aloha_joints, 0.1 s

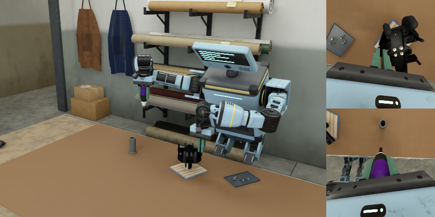R joints 138 69 -78 105 -75 115 -155, 441 -399 311, 2 1 -100, 26 -97 0, 34. L joints 116 13 -80 82 83 -98 -112, 547 26 135, 1 0 -100, 1 -100 0, 6. Torso joints 356. Base. Camera 1863 639 822, -80 -51 -31, -54 84 2
[2.019, 0.223, -1.395, 1.423, 1.457, -1.709, -1.952, 0.06, 2.417, 1.211, -1.357, 1.833, -1.317, 2.002, -2.713, 0.31, 0.356, 0.000, 0.000, 0.000]

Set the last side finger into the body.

[2.011, 0.223, -1.399, 1.420, 1.450, -1.702, -1.956, 0.00, 2.418, 1.210, -1.356, 1.833, -1.316, 2.003, -2.713, 0.00, 0.356, 0.000, 0.000, 0.000]
